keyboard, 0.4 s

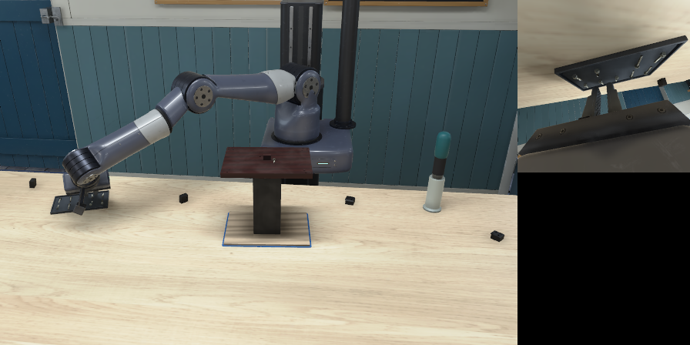R -476 622 1190, -24 67 70, -95 0 -32, 14. Base. Camera 649, 0 43 90, 100 1 0

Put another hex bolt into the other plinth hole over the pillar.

> d1 f8 e1 x1
